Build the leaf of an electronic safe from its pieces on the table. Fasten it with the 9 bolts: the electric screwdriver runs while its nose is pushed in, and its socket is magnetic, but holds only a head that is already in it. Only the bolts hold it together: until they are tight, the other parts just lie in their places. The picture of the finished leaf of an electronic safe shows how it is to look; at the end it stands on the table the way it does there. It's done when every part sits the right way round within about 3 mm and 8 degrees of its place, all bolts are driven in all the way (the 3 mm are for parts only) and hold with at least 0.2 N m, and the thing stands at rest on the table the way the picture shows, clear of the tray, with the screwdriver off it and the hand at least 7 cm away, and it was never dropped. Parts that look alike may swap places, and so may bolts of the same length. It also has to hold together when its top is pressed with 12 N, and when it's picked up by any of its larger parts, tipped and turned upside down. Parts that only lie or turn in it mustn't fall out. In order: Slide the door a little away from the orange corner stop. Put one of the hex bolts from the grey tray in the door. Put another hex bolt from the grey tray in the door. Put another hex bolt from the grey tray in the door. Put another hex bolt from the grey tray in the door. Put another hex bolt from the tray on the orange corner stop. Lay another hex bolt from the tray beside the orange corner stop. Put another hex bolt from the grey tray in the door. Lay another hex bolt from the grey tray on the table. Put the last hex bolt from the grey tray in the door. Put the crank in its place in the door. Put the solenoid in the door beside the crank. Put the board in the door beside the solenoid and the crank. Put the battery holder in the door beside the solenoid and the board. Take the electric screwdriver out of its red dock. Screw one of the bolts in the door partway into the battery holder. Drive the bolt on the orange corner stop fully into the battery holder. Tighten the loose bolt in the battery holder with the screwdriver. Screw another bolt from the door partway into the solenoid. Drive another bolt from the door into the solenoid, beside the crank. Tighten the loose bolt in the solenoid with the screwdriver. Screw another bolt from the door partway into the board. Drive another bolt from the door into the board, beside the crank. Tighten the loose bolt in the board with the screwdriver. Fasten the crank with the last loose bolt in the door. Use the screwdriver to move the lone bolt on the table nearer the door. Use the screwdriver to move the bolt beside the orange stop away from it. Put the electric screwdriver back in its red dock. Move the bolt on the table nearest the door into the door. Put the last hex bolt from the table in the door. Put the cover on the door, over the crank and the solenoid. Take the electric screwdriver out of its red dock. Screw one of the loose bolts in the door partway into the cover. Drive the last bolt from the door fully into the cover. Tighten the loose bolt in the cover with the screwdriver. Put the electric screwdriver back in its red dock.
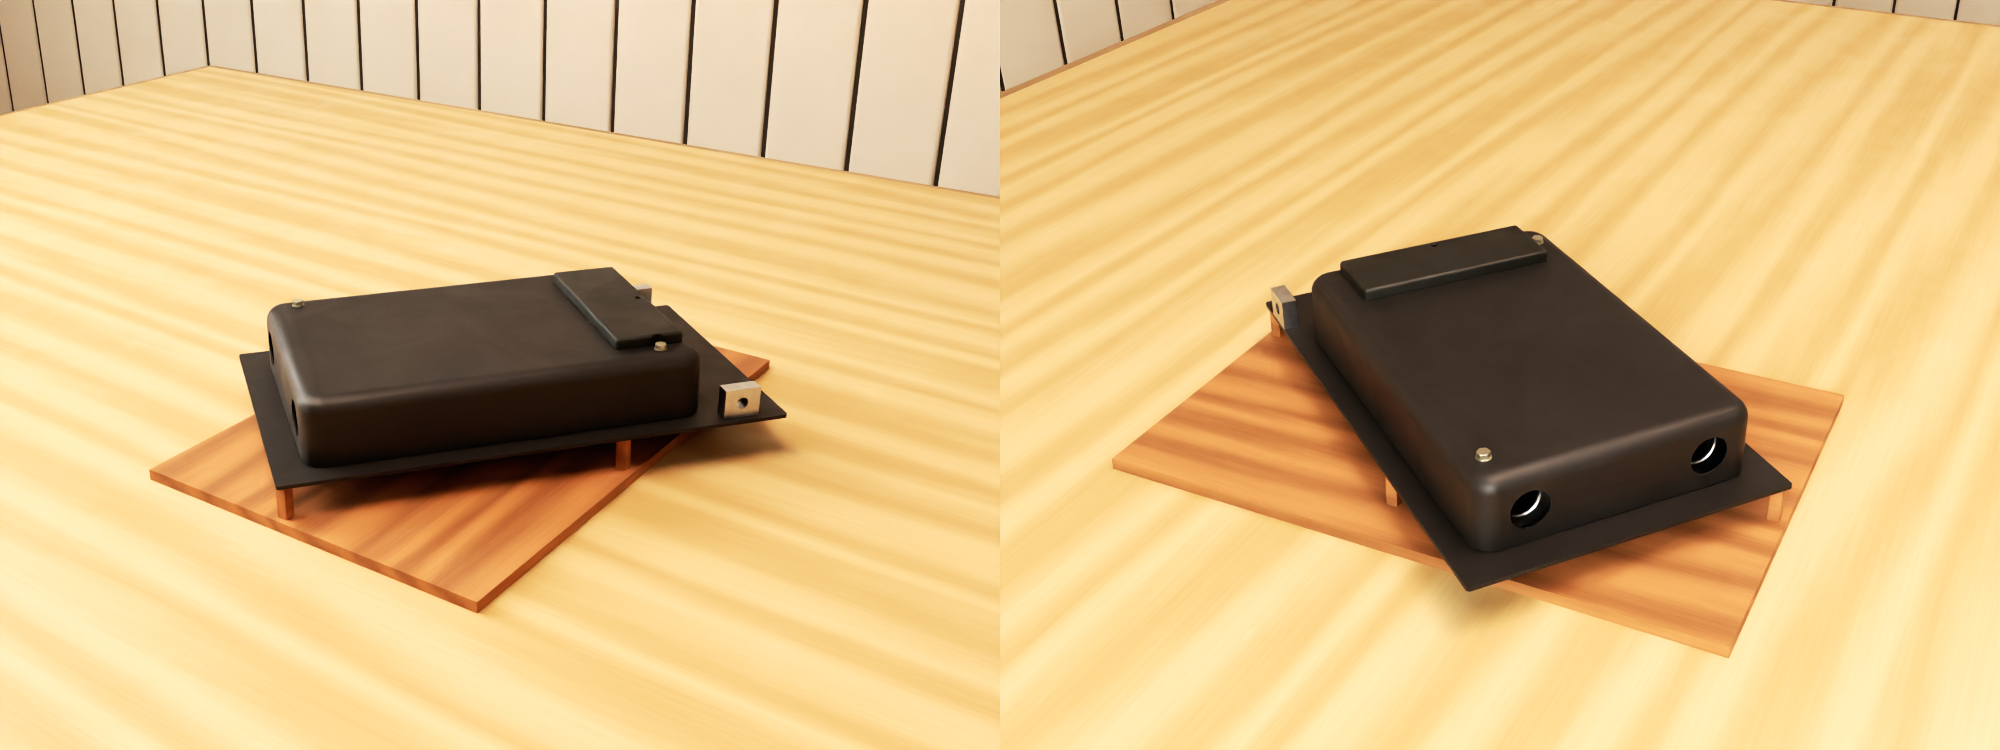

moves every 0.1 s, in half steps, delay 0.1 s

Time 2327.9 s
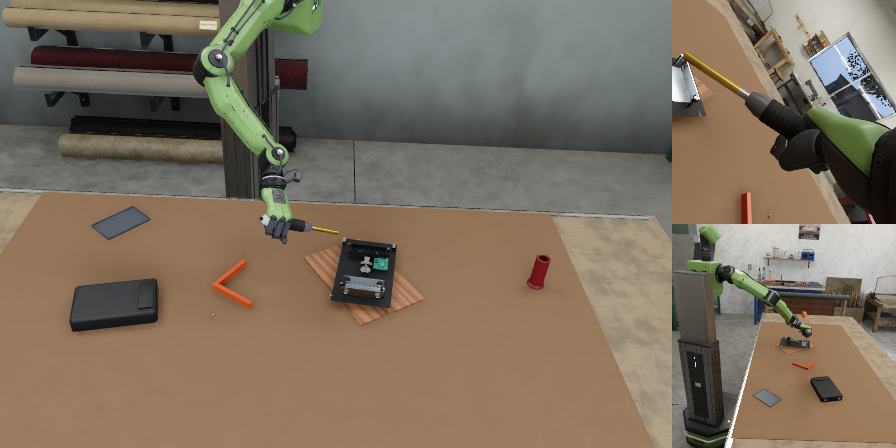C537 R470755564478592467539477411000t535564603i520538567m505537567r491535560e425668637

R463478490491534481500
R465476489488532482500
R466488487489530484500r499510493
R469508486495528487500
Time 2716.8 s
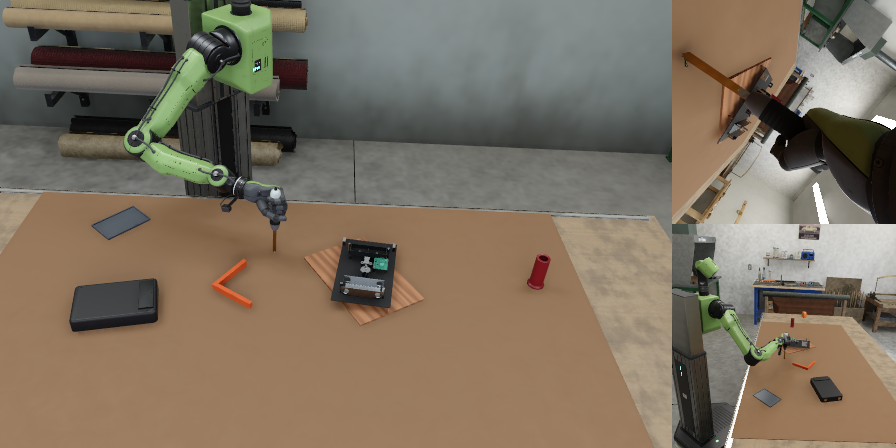C537 R472758596544508410589506544000t535564602i520538566m506537566r491536559e364742658

R503498510500498500500
R503498510
R501498512502498500500
R501498512502498500500
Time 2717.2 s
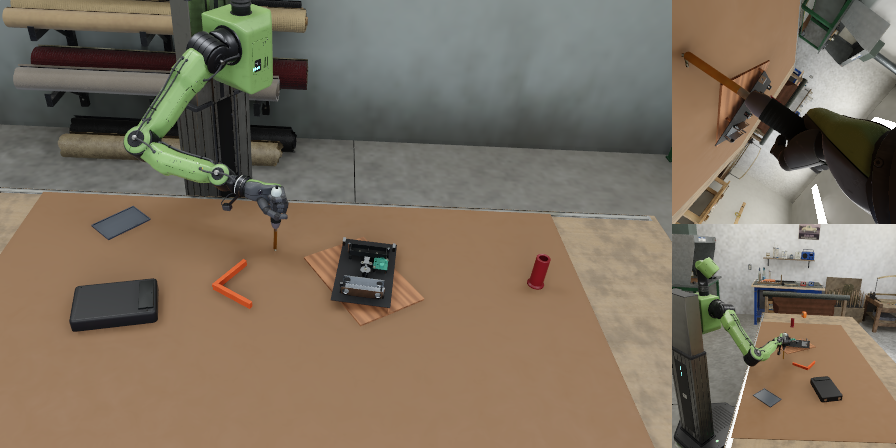C537 R473758598545508411589506545000t535564602i520538566m505537566r491536559e363742659

R501498512
R503498512500498500500
R501500512i501506492
R501500510502498500500
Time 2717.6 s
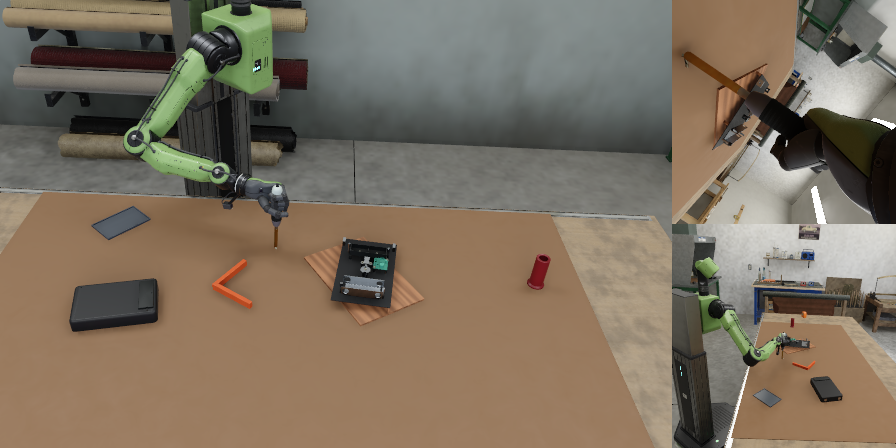C537 R473758600546507412588506546000t535564602i520538566m505537566r491536559e363742660

R499500510502498500500r499508494
R499500508
R501498506500498500500
R502496504
